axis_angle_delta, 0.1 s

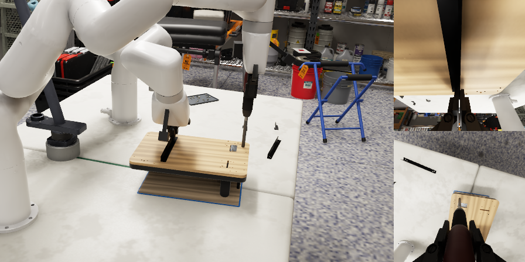R 552 59 279, 0 1 -100, 26 -97 -1, 34. L 344 36 129, -6 47 -88, -99 -11 1, 1. Camera 670 -1010 610, -22 89 -40, 96 26 5

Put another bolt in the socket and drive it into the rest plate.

right position: -0.1 0.1 0.0; rotation: -0.37 0.93 0.08 0.2; gripper: 0.0
left rotation: -0.21 0.72 -0.66 0.1; gripper: 0.0
